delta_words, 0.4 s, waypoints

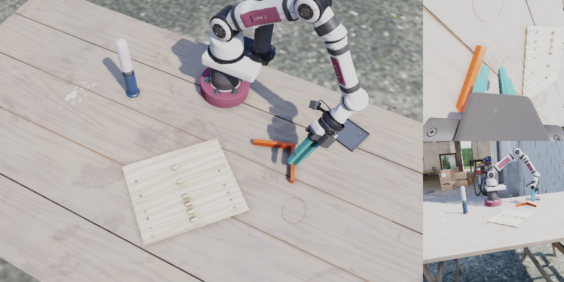R 242 1027 616, -56 77 -31, -78 -62 -14, 16. Camera 1091, 0 83 56, 100 0 0

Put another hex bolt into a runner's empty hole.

R right 71 down 2 away 25 tipnear 10 cw 23 tipright 17 close 4
